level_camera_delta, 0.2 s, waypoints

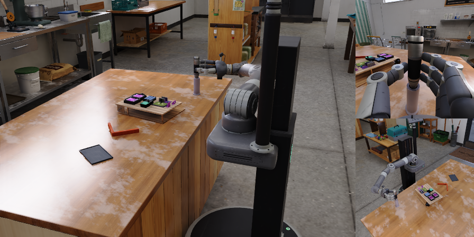R 115 587 2143, -100 -3 0, 0 0 100, 28, tips 0 -27 175, 30 23 178, 0 24 177, -30 24 177. Base. Camera 751, -1 39 92, 100 2 0

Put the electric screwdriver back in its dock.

R501505500500500500485t500528488i500482493m500487496r500483494 B500500500
